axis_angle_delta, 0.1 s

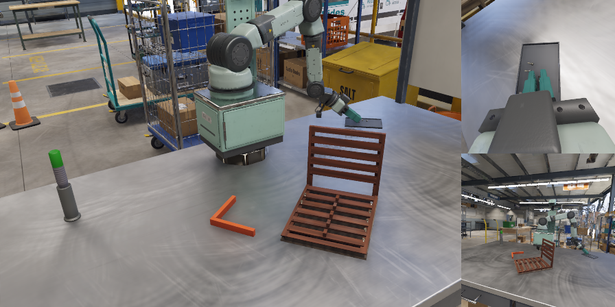R 26 540 25, 44 65 -62, 83 -56 0, 11. Camera 1164 -625 656, -80 40 -44, 47 88 -6

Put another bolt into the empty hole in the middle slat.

position: 0.0 0.0 -0.2; rotation: -0.97 0.17 -0.18 0.1
